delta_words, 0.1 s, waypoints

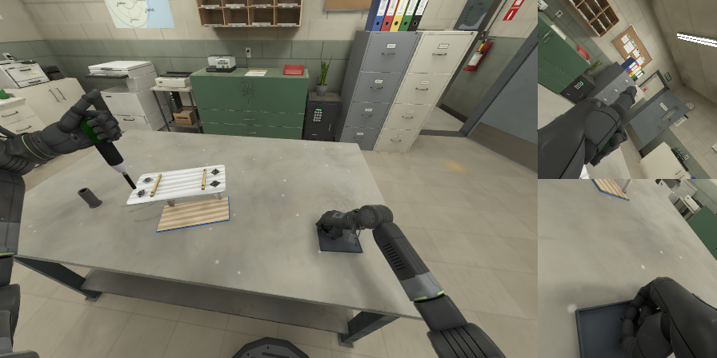R 217 619 384, -3 100 -2, -70 -1 71, 0, tips 18 40 105, 19 54 107, 7 44 67, -10 42 59, -21 40 54. L -362 173 400, 100 -5 -8, -8 12 -99, 0, tips 65 -95 80, 21 -39 74, 5 -38 75, -11 -35 74, -29 -44 76. Base. Head 7 38. Camera 1377, 0 65 76, 100 0 0

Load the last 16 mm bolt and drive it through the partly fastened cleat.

R up 4 tipaway 0 open 1t500501500i500498499m500500499r500500499l500501499 L right 1 cw 1 open 1t499500500i500499496m500499495r501499496l500500498 B500500500 E502500
